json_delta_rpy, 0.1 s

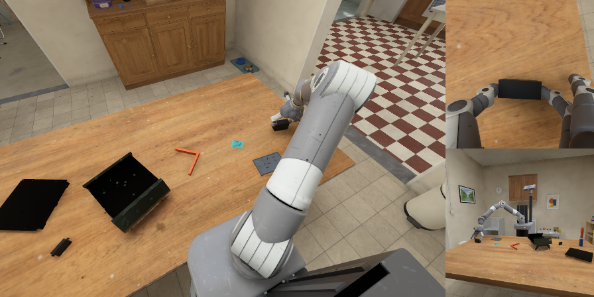R 552 -503 54, 30 -6 -95, -22 -97 0, 76, tips 0 -51 176, 30 100 174, 0 48 178, -30 101 174. Base. Camera 8 124 782, 56 -26 -79, -42 -91 0

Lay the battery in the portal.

{"arm": {"position": {"x": 1.1, "y": -0.3, "z": 1.6}, "rotation": {"roll": 0.6, "pitch": 2.8, "yaw": 1.9}, "grip": 0.40, "index": {"index_x": 0.0, "index_y": -1.3, "index_z": 1.2}}}
